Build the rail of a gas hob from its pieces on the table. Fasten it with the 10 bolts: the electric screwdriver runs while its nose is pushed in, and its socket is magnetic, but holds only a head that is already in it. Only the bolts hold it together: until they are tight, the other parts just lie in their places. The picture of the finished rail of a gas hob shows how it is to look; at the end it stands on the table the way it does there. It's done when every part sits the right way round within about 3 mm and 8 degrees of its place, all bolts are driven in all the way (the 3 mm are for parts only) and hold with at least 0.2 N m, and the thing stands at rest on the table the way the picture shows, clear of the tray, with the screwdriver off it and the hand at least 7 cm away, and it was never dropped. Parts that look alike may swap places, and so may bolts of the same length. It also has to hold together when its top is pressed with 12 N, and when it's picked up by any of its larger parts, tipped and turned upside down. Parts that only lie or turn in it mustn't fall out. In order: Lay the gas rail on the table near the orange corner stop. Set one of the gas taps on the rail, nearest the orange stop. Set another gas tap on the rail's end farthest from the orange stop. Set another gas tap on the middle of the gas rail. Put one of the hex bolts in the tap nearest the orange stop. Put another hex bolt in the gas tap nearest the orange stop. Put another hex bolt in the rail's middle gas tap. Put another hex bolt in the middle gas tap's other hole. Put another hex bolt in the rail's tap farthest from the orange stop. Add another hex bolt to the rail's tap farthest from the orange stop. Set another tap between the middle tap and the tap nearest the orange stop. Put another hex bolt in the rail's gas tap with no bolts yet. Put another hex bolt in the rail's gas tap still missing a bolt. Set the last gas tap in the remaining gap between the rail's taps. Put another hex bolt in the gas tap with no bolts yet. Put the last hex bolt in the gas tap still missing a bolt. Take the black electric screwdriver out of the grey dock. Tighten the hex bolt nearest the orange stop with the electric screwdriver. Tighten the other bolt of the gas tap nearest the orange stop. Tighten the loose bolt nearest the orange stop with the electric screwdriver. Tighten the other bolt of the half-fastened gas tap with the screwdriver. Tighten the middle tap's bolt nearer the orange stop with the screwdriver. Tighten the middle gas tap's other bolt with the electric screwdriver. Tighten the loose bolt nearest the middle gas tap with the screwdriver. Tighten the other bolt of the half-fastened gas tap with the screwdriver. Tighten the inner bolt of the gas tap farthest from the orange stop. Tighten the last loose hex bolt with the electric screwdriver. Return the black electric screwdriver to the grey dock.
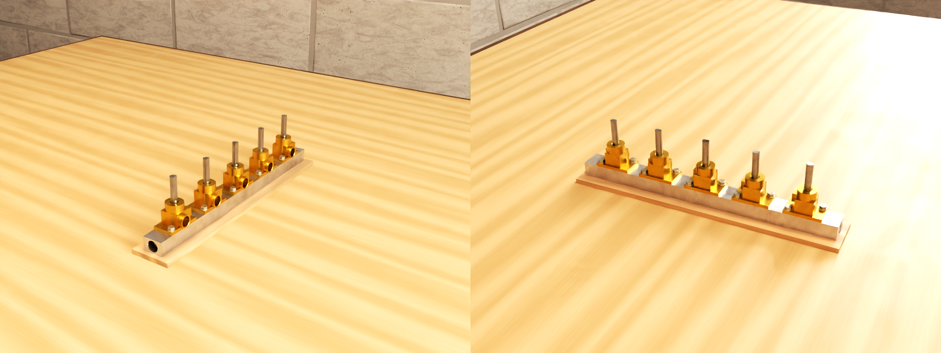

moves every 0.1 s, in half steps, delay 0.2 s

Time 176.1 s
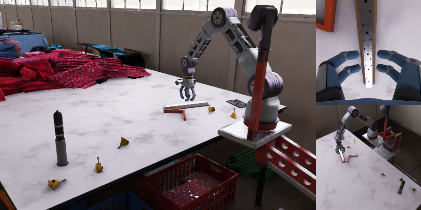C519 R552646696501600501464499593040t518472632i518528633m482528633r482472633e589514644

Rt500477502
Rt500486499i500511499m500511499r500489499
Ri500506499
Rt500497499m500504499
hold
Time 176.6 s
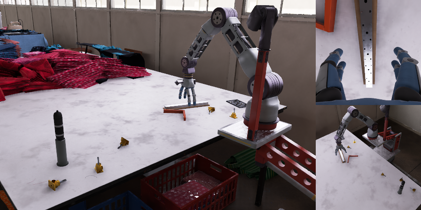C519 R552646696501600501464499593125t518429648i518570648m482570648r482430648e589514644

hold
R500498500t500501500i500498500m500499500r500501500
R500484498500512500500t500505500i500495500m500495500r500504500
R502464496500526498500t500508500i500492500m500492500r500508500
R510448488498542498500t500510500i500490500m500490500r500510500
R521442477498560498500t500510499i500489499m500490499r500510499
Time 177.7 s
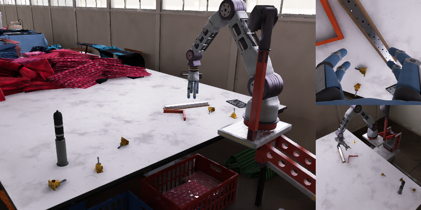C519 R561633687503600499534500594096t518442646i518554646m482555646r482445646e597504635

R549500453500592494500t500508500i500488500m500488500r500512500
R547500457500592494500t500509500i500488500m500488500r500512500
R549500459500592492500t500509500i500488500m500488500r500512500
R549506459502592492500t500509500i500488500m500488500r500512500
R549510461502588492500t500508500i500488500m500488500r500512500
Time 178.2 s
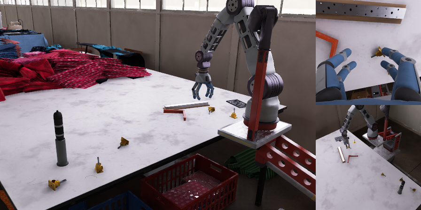C519 R575633674505600496593497536068t518454646i518538646m482538646r482462646e604497628

R537526469502578492500t500509500i500495500m500495500r500505500
R524542481502566494500t500510500i500495500m500495500r500505500
R510548492502546494500t500511500r500503500
R502540498500530496500t500502500
R498524500500516498500t500509498i500484496m500484496r500516496
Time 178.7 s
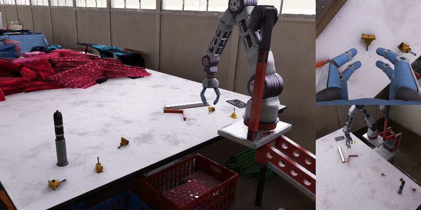C519 R585640666507599493594491466042t518468646i518526646m482526646r482474646e607496627

Rt500517495i500473490m500472490r500527490
Rt500522493i500470487m500470487r500530487
Rt500498502i500511503m500511503r500489503
hold
hold
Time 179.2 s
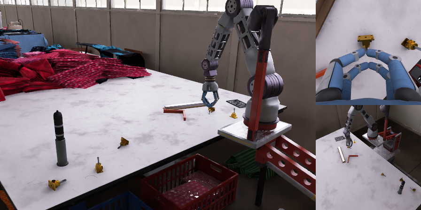C519 R584644666508599492589490457000t518488642i518500637m482506640r482494640e604499631

Rt500496501
hold
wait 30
R500502500
R500508502500500498500
R498516502498500496500
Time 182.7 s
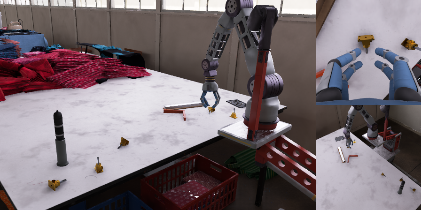C519 R584644666508599492590490457032t518476646i518524646m482524646r482476646e604499631

R498520504498500496500
R498522504498500496500
R500526502
R500528500
R500522500
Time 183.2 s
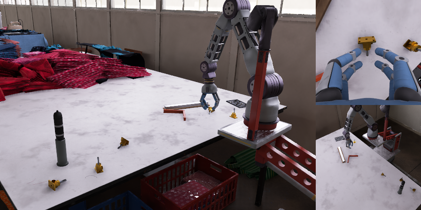C519 R584648667511599491589486457032t518476646i518524646m482524646r482476646e601502635

R500516500
R500510500
R500508500
hold
R500502500
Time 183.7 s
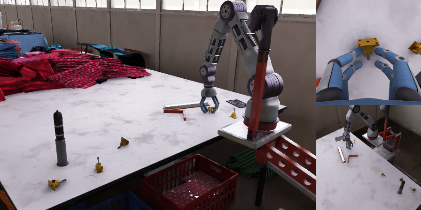C519 R584653667511599491589486457032t518476646i518524646m482524646r482476646e599505639

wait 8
Rt500501500i500498500m500498500r500502500
Rt500504500i500496500m500496500r500504500
hold
Rt500504500i500496500m500496500r500504500
Rt500504500i500496500m500496500r500504500
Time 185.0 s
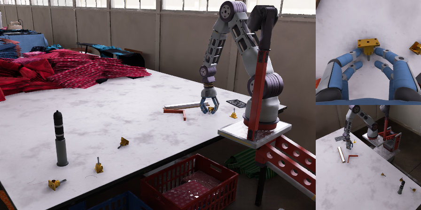C519 R584654667511599491589486457029t518477646i518522646m482522646r482478646e599506639

Rt500502500i500499500m500499500r500501500
Rt500502499i500496499m500496499r500504499
hold
Rt500502499i500495499m500496499r500504499
Rt500502500i500496499
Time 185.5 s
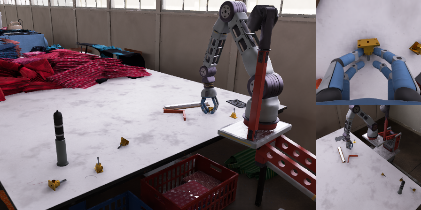C519 R584654667511599491589486457021t518482646i518519646m482518646r482482646e599506639

R500500502
R500498504
R502496504500496500500m500499500
R504494506498494500500
R504492508498494500500t500502499
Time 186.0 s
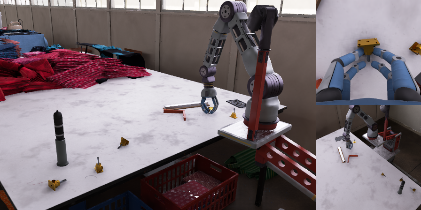C519 R584654667511599491589486457019t518483646i518518646m482514645r482486645e599506639

R504492508500494500500t500503499i500496499m500499500r500501500
R504490506
R504492506500496500500
R502494506500496502500
R502496504i500496499
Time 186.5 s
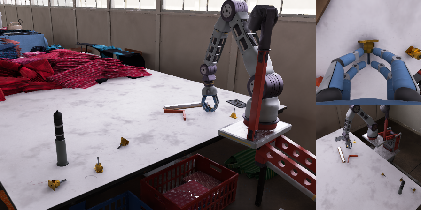C519 R585651669511599491591486462018t518483646i518517646m482513645r482486645e600505639

hold
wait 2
Ri500495499m500499500r500501500
Rt500505499i500493498m500496499r500504499
Ri500492498
Rr500504499
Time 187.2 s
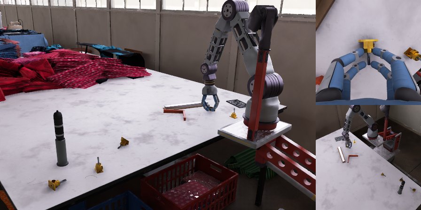C519 R586651670511599491592487463018t518483646i518517646m482513645r482487645e601504638

Rt500506498m500498499
R502498504498498500500
R504494508494496504500
R506494514488496508500i500492497
R508492518484498510500
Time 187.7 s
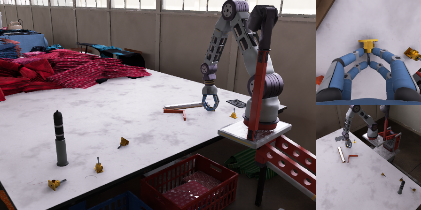C519 R586650670511599491592487464017t518484646i518517646m482509644r482491644e601504638

R510494520480498512500
R511498522476498515500
R511502522478498515500
R510504520482500514500
R508504516486500510500
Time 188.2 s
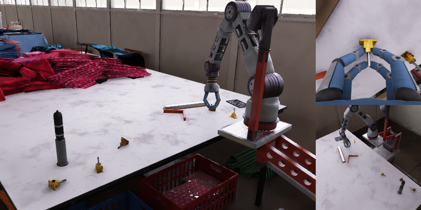C519 R588649674501597475594491468017t518484646i518517646m482509644r482491644e607507645

R508506512492500508500
R504506506
R502504502
hold
hold
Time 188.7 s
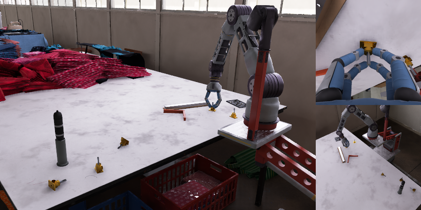C519 R590649678493594466595496469017t518484646i518517646m482509644r482491644e611511651

hold
Ri500492498
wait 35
Rt500509497i500488496m500496498r500504498
Ri500487496m500495498r500505498
Rt500510497m500494498r500505498
Ri500486495
Rt500510496
hold
hold
hold
R500492498
R500482498
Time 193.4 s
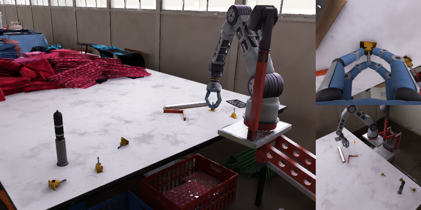C519 R590649678493594466595496469016t518484646i518517646m482506643r482493643e611511651

R500470500
R500464500
R500474500
hold
hold
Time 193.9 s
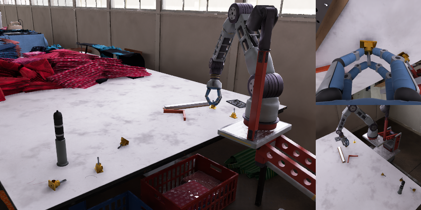C519 R590644678493594466595496469016t518485646i518517646m482506643r482493643e612507648

hold
hold
hold
hold
hold
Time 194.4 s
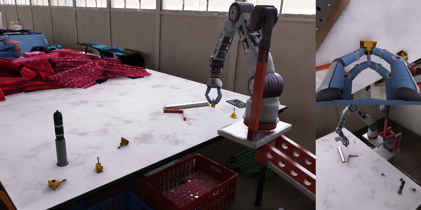C519 R590643678493594466595496469016t518485646i518517646m482506643r482493643e612507647

Ri499486495
Ri499486495
Ri499486495
Ri499486495
Ri499486495
Ri499486495
Ri499486495
Ri499486495
Ri499486495
Ri499486495
Ri499486495
Ri499486495
Ri499486495
Ri499486495
Ri499486495
Ri499486495
Ri499486495
Ri499486495
Ri499486495
Ri499486495
Ri499486495
Ri499486495
Ri499486495
Ri499486495
Ri499486495
Ri499486495
Ri499486495
Ri499486495
Ri499486495
Ri499486495
Ri499486495
Ri499486495
Ri499486495
Ri499486495
Ri499486495
Ri499486495
Ri499486495
Ri499486495
Ri499486495
Ri499486495
Ri499486495
Ri499486495
Ri499486495
Ri499486495
Ri499486495
Ri499486495
Ri499486495
Ri499486495
Ri499486495
Ri499486495
Ri499486495
Ri499486495
Ri499486495
R494498500500498500500i499486495
R478494501500494500500i499486495
R458490503500490498500i499486495
R438486505498484498500i499486495
R422484504498478498500i499486495
R410480504498470498500i499486495
